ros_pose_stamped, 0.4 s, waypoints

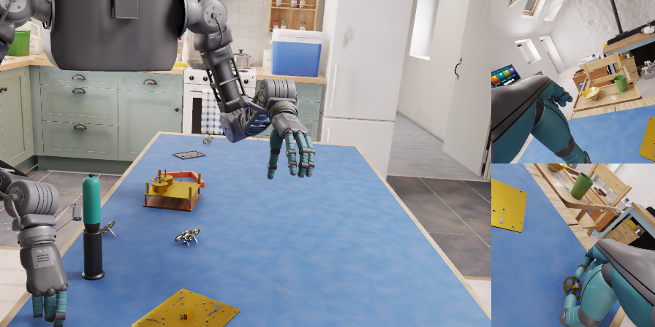R 531 -255 19, -1 -1 -100, 100 1 -1, 17, tips 17 24 106, 17 68 108, 7 44 68, -10 40 61. L 552 203 261, 33 -25 -91, -93 10 -36, 96, tips 15 12 123, 21 -106 124, 4 -106 125, -13 -107 122. Base. Camera 1376 -371 567, -83 49 -28, 49 87 6
right_pose: {position: {x: 0.5315, y: -0.2551, z: 0.0187}, orientation: {x: -0.704, y: -0.710, z: 0.006, w: 0.000}}
right_gripper: {position: 0.0173}
right_thumb: {thumb_x: 0.0170, thumb_y: 0.0237, thumb_z: 0.1060}
right_index: {index_x: 0.0171, index_y: 0.0681, index_z: 0.1079}
right_middle: {middle_x: 0.0066, middle_y: 0.0440, middle_z: 0.0684}
right_ring: {ring_x: -0.0101, ring_y: 0.0403, ring_z: 0.0612}
left_pose: {position: {x: 0.5523, y: 0.2034, z: 0.2609}, orientation: {x: -0.636, y: 0.742, z: -0.207, w: 0.044}}
left_gripper: {position: 0.0960}
left_thumb: {thumb_x: 0.0150, thumb_y: 0.0120, thumb_z: 0.1231}
left_index: {index_x: 0.0211, index_y: -0.1057, index_z: 0.1242}
left_middle: {middle_x: 0.0040, middle_y: -0.1062, middle_z: 0.1253}
left_ring: {ring_x: -0.0126, ring_y: -0.1069, ring_z: 0.1215}
base: {forward: 0.0000, left: 0.0000, turn_left: 0.000}

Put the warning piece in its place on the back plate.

right_pose: {position: {x: 0.5306, y: -0.2548, z: 0.0197}, orientation: {x: -0.704, y: -0.710, z: 0.006, w: 0.000}}
right_gripper: {position: 0.0023}
right_thumb: {thumb_x: 0.0168, thumb_y: 0.0253, thumb_z: 0.1053}
right_index: {index_x: 0.0172, index_y: 0.0639, index_z: 0.1061}
right_middle: {middle_x: 0.0066, middle_y: 0.0439, middle_z: 0.0673}
right_ring: {ring_x: -0.0101, ring_y: 0.0411, ring_z: 0.0596}
left_pose: {position: {x: 0.5522, y: 0.2034, z: 0.2609}, orientation: {x: -0.637, y: 0.741, z: -0.206, w: 0.043}}
base: {forward: -0.0002, left: 0.0001, turn_left: 0.000}
